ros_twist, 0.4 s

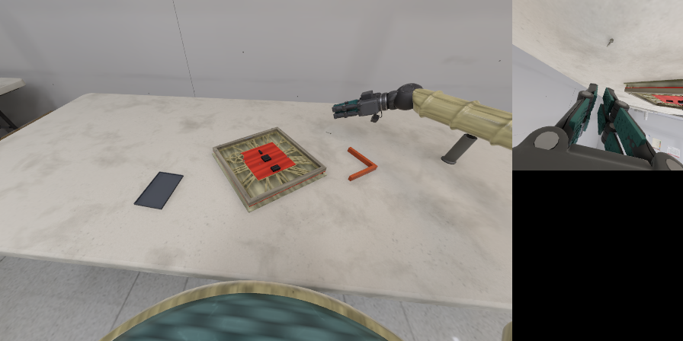R 915 -255 877, 38 80 -46, -90 43 1, 13. Base. Head 6 44. Camera 132 8 1260, 71 8 -70, 11 -99 0

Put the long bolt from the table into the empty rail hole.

twist: {linear: {x: 0.005, y: -0.001, z: -0.033}, angular: {x: 0.02, y: -0.01, z: 0.02}}
gripper: {position: 0.013}
cmd_vel: {linear: {x: 0.000, y: 0.000}, angular: {z: 0.000}}
head: {pan: 0.00, tilt: 0.00}
